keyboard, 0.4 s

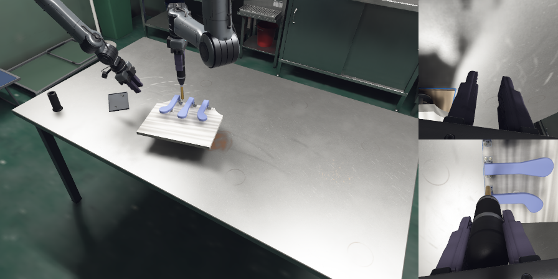R -114 623 1127, -1 100 0, -14 0 -99, 36. L -326 791 1216, 46 88 15, 14 -24 96, 28. Base. Camera 900, 1 68 74, 100 -1 0

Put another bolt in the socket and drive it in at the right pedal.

R> x36 L> a84 f21 s4 k1 e10 j20
